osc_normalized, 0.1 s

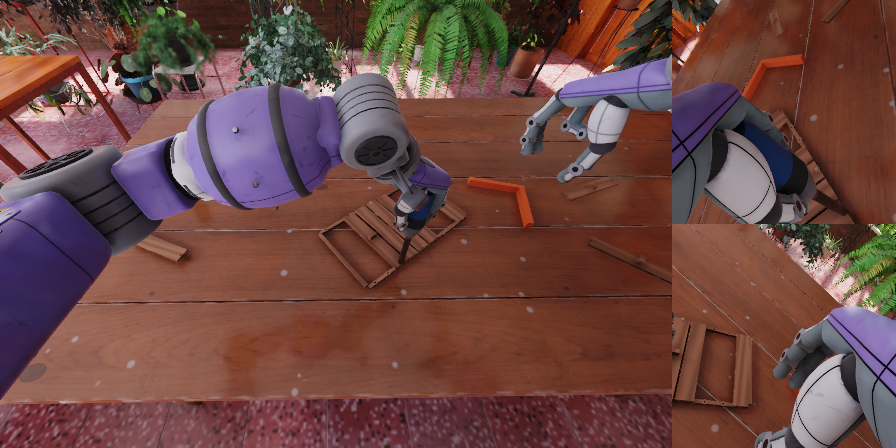R 485 -300 253, 0 0 -100, 98 21 0, 48, tips 15 15 124, 24 78 125, 6 78 125, -10 40 66. L 470 -132 143, 1 1 -100, -50 87 0, 27, tips 16 -26 124, 22 -68 125, 4 -67 124, -12 -64 122. Base. Head -1 50. Camera 183 -1 476, 64 -1 -77, -1 -100 0

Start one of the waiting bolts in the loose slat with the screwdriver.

[0.000, 0.000, 0.000, 0.000, 0.000, 0.000, 0.01, 0.000, 0.000, 0.000, 0.000, 0.000, 0.000, 0.000, 0.000, 0.000, 0.000, 0.000, 0.000, 0.006, 0.009, 0.008, -0.022, 0.013, 0.001, 0.75, 0.000, 0.000, 0.000, 0.000, 0.000, 0.000, 0.000, 0.000, 0.000, 0.000, 0.000, 0.000, 0.000, 0.000, 0.000, 0.000, 0.000]
